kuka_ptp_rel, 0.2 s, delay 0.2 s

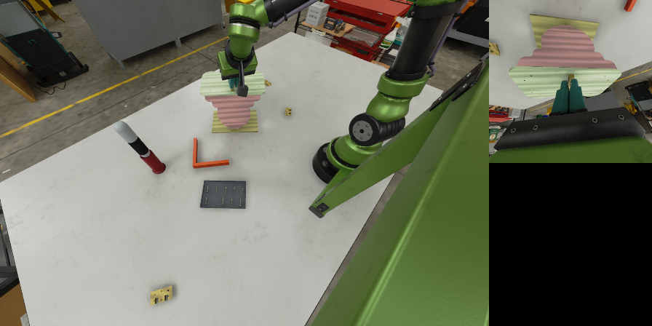R joints 23 12 60 112 -65 65 69, 404 127 972, 47 -23 -85, 44 90 0, 6. Camera 28 452 1291, 36 -36 -86, -71 -71 0

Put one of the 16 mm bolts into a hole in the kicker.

PTP_REL {A1 -0.41, A2 0.58, A3 -0.32, A4 -0.01, A5 -0.67, A6 -0.07, A7 0.55}
GRIP(6.1)
